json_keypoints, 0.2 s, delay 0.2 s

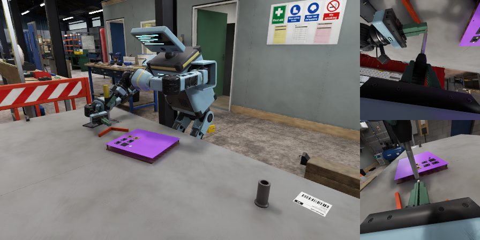R 615 -28 70, -12 96 -24, 99 12 0, 2. L 613 -18 198, 71 -12 -69, 17 99 0, 30. Base. Camera 1184 1174 523, -66 -68 -32, -71 70 0
{"right": {"points": [628.8, -143.7, 98.2, 603.8, -29.3, 70.0, 625.3, -26.6, 70.0]}, "left": {"points": [527.7, -3.5, 280.9, 617.1, 6.4, 197.6, 608.5, -42.7, 197.4]}, "base": [0.0, 0.0, 0.000]}

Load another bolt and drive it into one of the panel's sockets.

{"right": {"points": [628.1, -144.4, 99.2, 604.0, -29.9, 71.0, 623.9, -27.4, 71.0]}, "left": {"points": [527.7, -2.5, 272.6, 614.7, -7.2, 189.4, 611.2, -27.2, 189.4]}, "base": [-0.1, 0.2, 0.000]}
